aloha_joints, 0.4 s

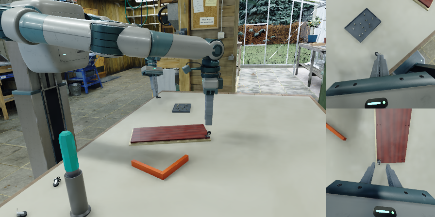R joints 81 9 -92 50 -92 82 -151, 760 -71 844, -3 4 -100, -21 98 4, 41. L joints 65 85 -97 137 -116 47 28, 388 334 824, 22 -33 -92, -50 -84 19, 0. Torso joints 708. Base. Camera 882 -897 1156, -33 89 -30, 94 33 -5
[1.133, 1.479, -1.694, 2.387, -2.031, 0.819, 0.486, 0.00, 1.411, 0.165, -1.599, 0.879, -1.612, 1.423, -2.640, 0.32, 0.708, 0.000, 0.000, 0.000]

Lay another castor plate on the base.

[1.243, 1.261, -1.732, 2.406, -2.178, 0.844, 0.250, 0.00, 1.395, 0.258, -1.514, 0.968, -1.474, 1.477, -2.106, 0.29, 0.707, 0.000, 0.000, 0.000]
